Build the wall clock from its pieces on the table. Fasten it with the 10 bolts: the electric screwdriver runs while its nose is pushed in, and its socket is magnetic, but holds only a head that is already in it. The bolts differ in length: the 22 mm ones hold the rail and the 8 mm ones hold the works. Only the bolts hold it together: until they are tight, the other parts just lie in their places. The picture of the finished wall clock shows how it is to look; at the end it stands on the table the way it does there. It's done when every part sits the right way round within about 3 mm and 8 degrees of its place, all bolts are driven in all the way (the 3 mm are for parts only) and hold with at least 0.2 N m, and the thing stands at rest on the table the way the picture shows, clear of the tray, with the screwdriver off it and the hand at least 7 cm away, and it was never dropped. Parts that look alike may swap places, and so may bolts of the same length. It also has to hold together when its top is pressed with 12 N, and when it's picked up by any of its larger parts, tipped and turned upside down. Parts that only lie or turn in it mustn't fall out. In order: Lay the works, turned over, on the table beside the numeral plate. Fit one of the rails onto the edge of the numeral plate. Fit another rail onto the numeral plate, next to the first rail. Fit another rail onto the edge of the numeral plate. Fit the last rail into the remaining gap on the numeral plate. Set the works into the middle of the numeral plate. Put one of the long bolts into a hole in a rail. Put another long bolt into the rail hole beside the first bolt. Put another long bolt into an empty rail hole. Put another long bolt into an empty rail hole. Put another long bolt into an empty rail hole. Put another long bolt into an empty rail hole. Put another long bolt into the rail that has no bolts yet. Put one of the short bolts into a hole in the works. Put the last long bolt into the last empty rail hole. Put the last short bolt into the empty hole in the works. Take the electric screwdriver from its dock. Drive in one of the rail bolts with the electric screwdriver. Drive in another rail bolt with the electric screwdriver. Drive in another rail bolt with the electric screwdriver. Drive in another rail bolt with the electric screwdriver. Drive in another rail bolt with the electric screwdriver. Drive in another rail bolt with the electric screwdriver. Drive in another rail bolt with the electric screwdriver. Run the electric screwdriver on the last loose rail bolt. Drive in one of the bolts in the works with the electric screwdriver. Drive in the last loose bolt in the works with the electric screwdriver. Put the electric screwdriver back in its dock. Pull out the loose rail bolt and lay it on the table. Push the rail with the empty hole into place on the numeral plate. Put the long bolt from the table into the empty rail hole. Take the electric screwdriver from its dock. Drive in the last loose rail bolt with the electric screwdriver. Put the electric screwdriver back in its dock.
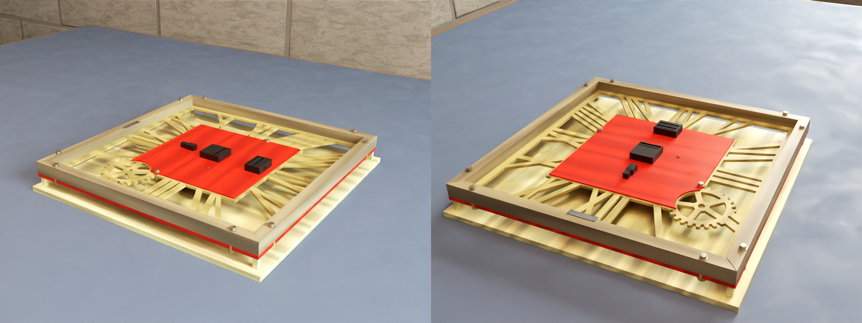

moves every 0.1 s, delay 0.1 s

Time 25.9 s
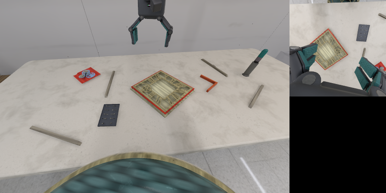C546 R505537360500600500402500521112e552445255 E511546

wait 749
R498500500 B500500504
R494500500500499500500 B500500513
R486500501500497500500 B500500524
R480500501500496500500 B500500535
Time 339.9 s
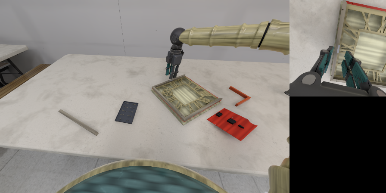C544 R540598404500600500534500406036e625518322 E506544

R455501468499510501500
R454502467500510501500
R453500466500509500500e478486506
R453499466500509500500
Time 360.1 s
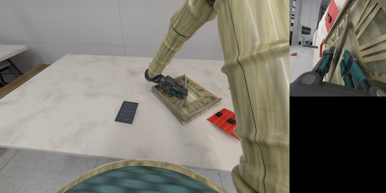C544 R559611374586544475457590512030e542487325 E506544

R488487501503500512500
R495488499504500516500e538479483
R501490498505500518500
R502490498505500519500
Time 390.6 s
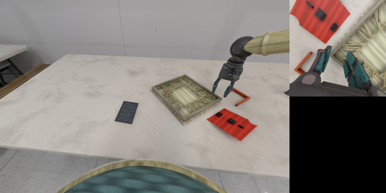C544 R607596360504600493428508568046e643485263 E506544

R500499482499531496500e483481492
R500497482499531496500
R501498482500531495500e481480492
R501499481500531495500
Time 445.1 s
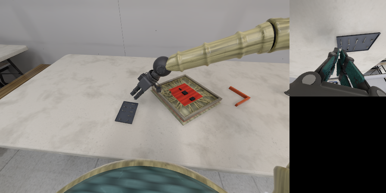C544 R488602366447584507449475418007e621507317 E506544

R516497525489506486500e482493508
R515498525489506485500
R516498526490507485500
R516496526491507485500e472489509
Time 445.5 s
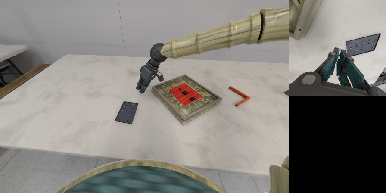C544 R496601377465594496437474427007e613504321 E506544

R516494526491507484500
R517495527492507484500
R517495527492507484500e466493510
R517494526493507483500
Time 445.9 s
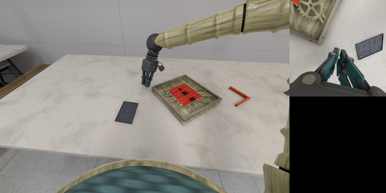C544 R504598388486598485425479438007e601501325 E506544

R518495526493507483500
R518494526494507483500e464497512
R518495525494507483500
R516503523495506484500
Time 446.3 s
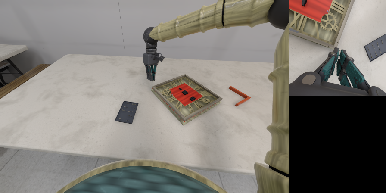C544 R512595398506596474415492448007e586500330 E506544

R512512518496505487500
R507519511498502492500
R504519504
R501511501501500498500
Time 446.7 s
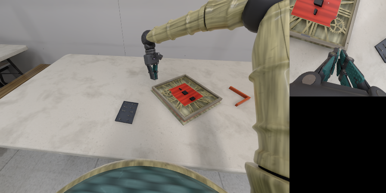C544 R516602403517594469413500451007e578503335 E506544

hold
hold
hold
hold
hold
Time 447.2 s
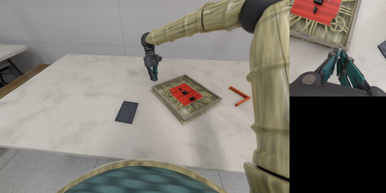C544 R516603404518594470413501451007e577503335 E506544

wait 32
R500501499
R501503495e506501500
R502504493
R502504495
R500503498
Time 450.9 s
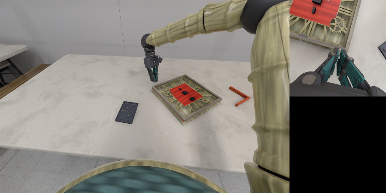C544 R516604402518594470413501451007e579504335 E506544

R500502499
hold
hold
hold
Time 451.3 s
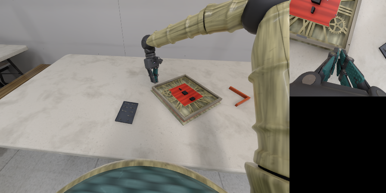C544 R517605401518594470413501451007e579504335 E506544

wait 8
R499500500
R499501500
hold
R500501500
hold
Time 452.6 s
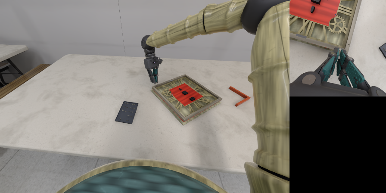C544 R516605401518594470413501451007e579504335 E506544

hold
R499501500
R500502500
R500500500
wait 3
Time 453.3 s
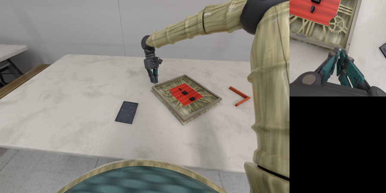C544 R516606401518594470413501451007e579504335 E506544

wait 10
R500499500
R500498500
R500497500
hold
hold
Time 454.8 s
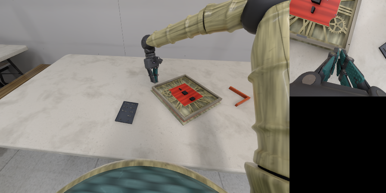C544 R516605401518594470413501451007e579504335 E506544

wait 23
R500501500
R501502500
hold
R500501499
hold
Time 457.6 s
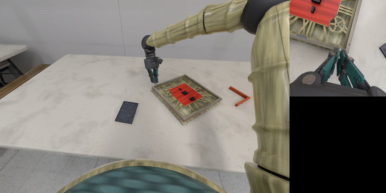C544 R517605401518594470413501451007e579504335 E506544

hold
hold
R500500500
R500501500
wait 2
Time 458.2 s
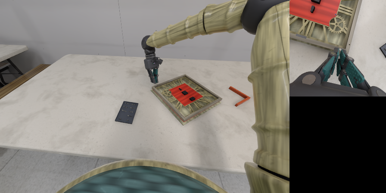C544 R517606401518594470413501451007e579504335 E506544

R500500500
R500501500
hold
R500502500
R499502500
R499503501
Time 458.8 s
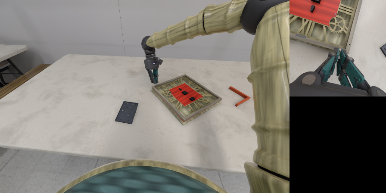C544 R517607401518594470413501451007e579504336 E506544

R500504501
R500504500
R500503499
R500503500
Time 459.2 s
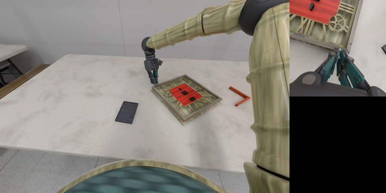C544 R516608402518594470413501451007e578505336 E506544

hold
hold
hold
hold
hold
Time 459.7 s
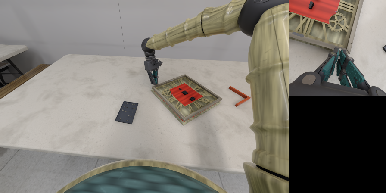C544 R517609402518594470413501451007e578505336 E506544

hold
hold
hold
hold
hold
hold
hold
hold
R499500499
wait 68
R500500499500500500505
hold
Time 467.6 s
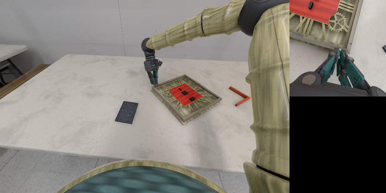C544 R516609401518594470413501451007e578505336 E506544

R500496499
R500487500
R498478498501499502500
R494475493502498505500e515490490
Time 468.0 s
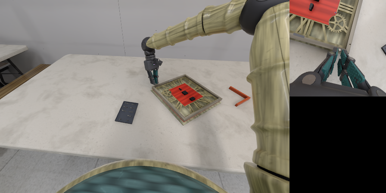C544 R516606401517594470413501451012e579502334 E506544

R491478486503496509504
R489489480504493513500
R486497476505491516497
R485501476505491516500
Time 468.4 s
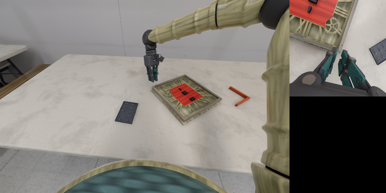C544 R512599395505597477418491444016e591499329 E506544

R485500476506491516500
R485499474507491516500e538506487
R485497473507491516500
R484498473507491516500
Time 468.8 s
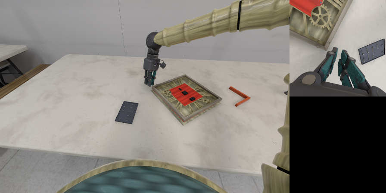C544 R505598384485598486429480432014e606501323 E506544

R483499474508491516500
R484500474509491515500
R484500474509492515500e530514491
R483500475510492515500
